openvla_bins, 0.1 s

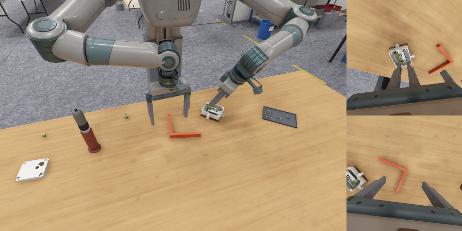R -16 8 722, 0 72 69, -95 22 -23, 128. L 182 -60 800, -32 47 83, -61 57 -55, 20. Base. Camera 589, 0 -73 -69

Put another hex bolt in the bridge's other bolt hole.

128 128 128 128 128 128 255 142 125 124 121 135 118 40 128 128 128
